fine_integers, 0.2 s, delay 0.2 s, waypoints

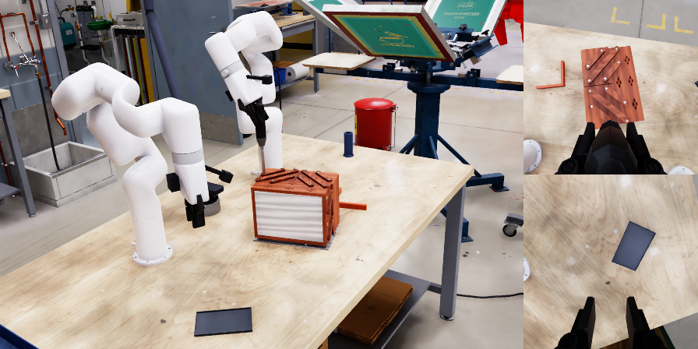R 400 -450 289, 0 0 -100, 88 -47 0, 34. L 270 4 402, 50 8 -86, 16 -99 1, 34. Camera 1299 -1315 907, -57 73 -39, 80 59 -7
40024,-44992,28866,26899,16226,-28,3447,26978,436,40157,-29892,-2411,-8063,3430

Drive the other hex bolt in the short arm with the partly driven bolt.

40107,-44910,28866,26916,16242,61,3447,26978,436,40357,-29848,-2444,-8039,0
